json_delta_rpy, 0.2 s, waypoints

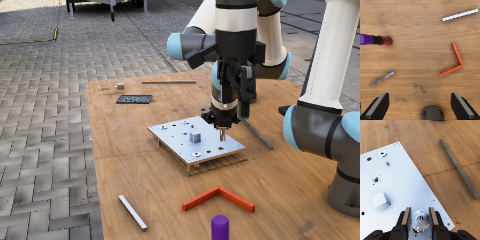R 316 95 886, -17 -62 -76, -96 28 -1, 27. L 429 496 1100, 0 0 -100, 0 -100 0, 85. Camera 708 1235 1393, -21 -90 -38, -97 24 -4

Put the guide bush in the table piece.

{"right": {"position": {"x": 2.4, "y": -2.1, "z": -4.0}, "grip": 0.02}, "left": {"rotation": {"roll": -0.2, "pitch": 0.0, "yaw": 0.0}}}
